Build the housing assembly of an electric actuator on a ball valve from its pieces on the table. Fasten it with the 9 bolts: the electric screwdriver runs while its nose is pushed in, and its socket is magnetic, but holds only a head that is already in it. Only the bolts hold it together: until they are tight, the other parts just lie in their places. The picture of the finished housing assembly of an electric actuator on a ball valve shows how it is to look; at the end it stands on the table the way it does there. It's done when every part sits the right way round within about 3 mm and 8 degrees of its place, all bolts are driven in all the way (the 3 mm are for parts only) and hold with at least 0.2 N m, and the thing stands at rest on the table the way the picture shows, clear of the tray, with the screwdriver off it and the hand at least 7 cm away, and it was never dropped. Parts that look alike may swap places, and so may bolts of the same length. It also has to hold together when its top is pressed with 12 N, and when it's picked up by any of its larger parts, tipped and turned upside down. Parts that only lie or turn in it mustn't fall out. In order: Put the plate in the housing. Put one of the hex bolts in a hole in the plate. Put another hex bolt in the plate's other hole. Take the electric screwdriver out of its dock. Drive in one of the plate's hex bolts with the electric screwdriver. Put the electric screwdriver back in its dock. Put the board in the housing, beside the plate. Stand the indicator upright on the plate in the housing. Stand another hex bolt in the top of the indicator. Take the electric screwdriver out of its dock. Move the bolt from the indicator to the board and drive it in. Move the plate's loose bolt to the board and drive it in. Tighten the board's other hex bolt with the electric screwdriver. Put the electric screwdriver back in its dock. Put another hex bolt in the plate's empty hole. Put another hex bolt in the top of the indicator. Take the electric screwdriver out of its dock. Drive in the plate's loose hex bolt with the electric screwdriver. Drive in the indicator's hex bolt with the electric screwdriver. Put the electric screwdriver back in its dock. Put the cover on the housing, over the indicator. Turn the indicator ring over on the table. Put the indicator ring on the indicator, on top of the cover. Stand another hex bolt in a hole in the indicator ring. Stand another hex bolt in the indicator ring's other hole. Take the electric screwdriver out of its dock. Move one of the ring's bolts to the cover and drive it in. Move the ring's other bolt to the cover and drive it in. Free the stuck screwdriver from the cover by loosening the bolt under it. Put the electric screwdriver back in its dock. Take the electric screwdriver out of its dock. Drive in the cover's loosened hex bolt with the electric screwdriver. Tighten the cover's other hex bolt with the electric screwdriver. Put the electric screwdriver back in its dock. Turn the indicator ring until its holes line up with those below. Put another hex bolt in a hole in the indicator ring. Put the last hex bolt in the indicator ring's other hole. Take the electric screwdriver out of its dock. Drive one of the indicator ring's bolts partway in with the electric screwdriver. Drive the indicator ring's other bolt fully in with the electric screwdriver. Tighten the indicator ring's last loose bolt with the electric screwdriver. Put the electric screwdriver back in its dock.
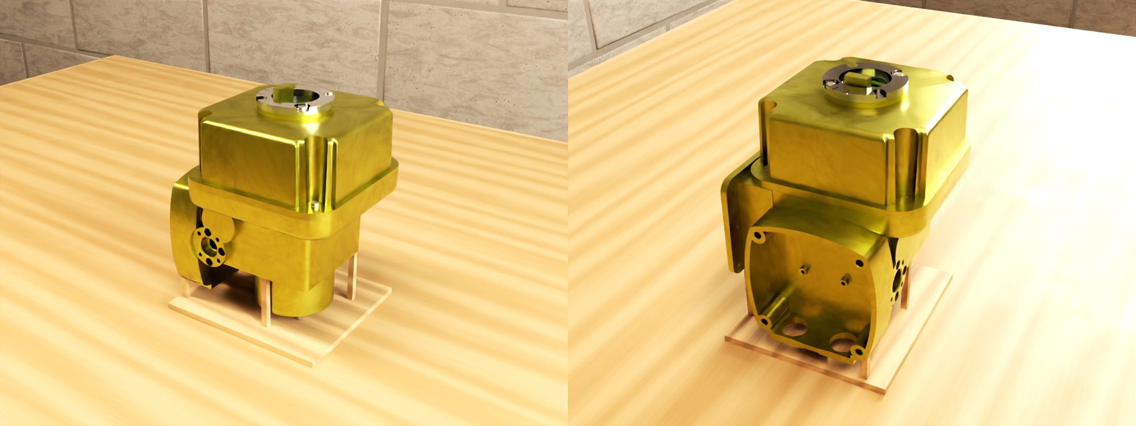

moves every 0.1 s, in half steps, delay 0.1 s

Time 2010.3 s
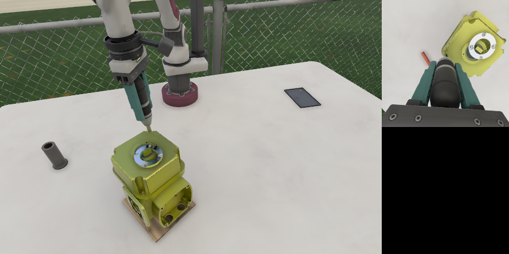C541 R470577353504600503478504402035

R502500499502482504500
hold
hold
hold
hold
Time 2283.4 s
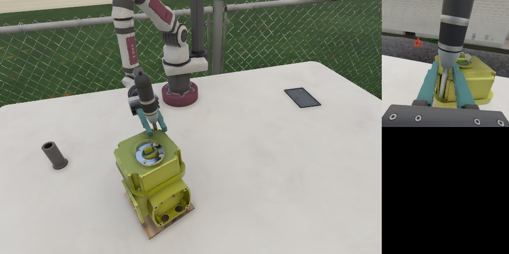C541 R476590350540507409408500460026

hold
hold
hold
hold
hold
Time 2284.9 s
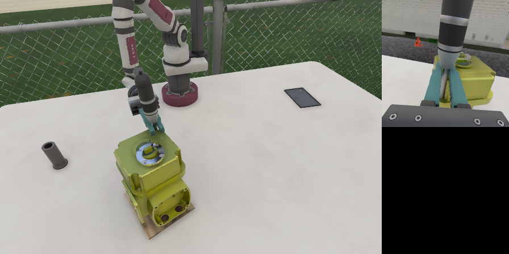C541 R476590350540507409408500460012

hold
hold
hold
hold
R500502500
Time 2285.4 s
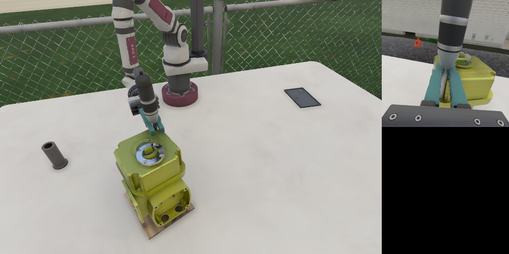C541 R476590350540507409408500460012

hold
hold
R500502500500500500500
hold
hold
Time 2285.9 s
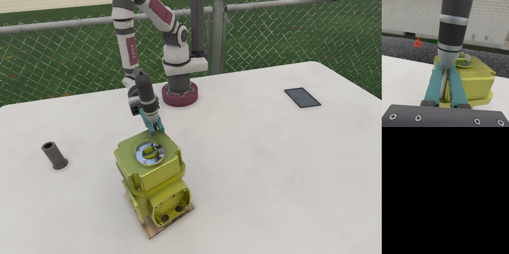C541 R476590350540506408408500460012

hold
hold
hold
hold
hold
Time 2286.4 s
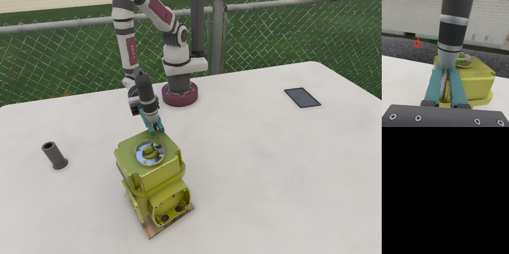C541 R476590350540506409408500460012

hold
hold
hold
hold
R500504500503500501500
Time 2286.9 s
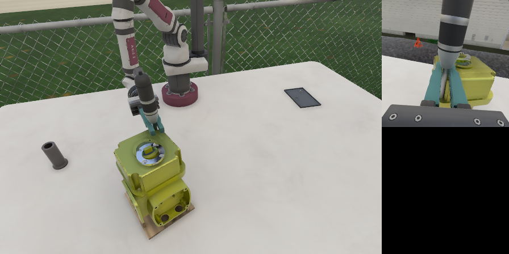C541 R476590350540506409408500460012

R500504500505500502500
R500504500
R500504500505500502500
R500504500505500502500
R500504500506500503500
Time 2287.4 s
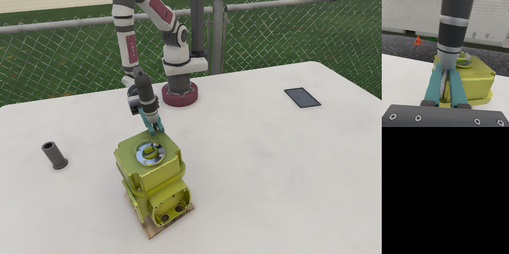C541 R476590350540510409408500460012

hold
hold
hold
hold
hold
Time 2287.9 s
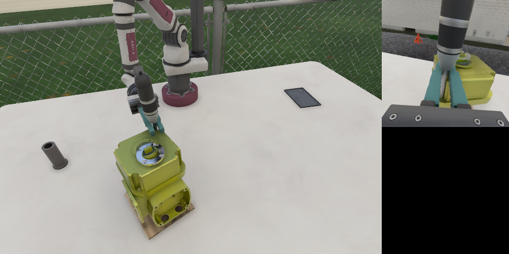C541 R476590350540511409408500460012

hold
hold
hold
hold
hold
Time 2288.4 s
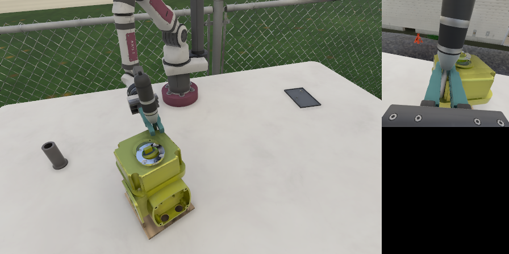C541 R476590350540511409408500460012

hold
hold
R500504500503500501500
R500504500505500502500
hold
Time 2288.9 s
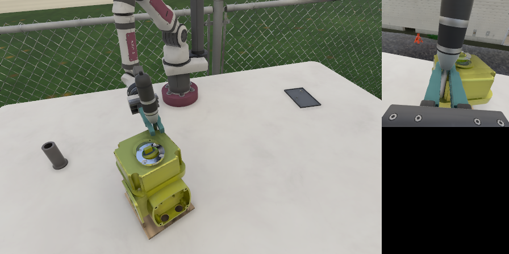C541 R476590350540512409408500460012

R500504500505500502500
R500504500505500502500
R500504500505500502500
hold
hold
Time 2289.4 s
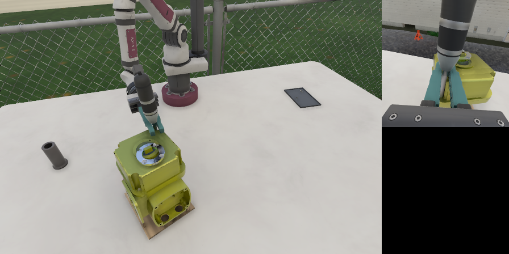C541 R476590349540515410408500460012

hold
hold
hold
hold
hold
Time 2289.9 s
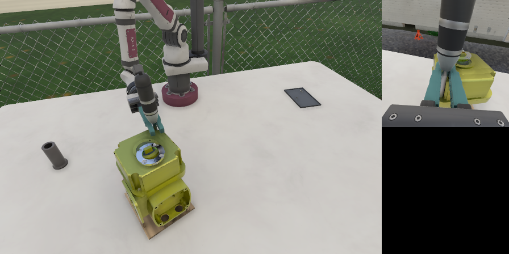C541 R476590349540515409408500460012

hold
hold
hold
hold
hold
